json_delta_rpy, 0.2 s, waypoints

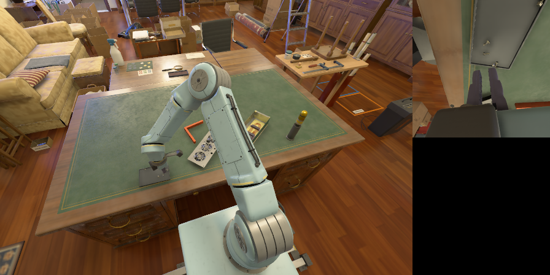R 447 235 824, 0 -1 -100, 94 34 -1, 12. Base. Camera 14 161 1524, 62 -20 -76, -30 -95 0

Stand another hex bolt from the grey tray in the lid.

{"arm": {"position": {"x": 1.2, "y": 0.9, "z": -1.0}, "rotation": {"roll": -1.1, "pitch": -0.2, "yaw": -1.0}}, "base": {"forward": 0.0, "left": -0.1, "turn_left": 0.0}}
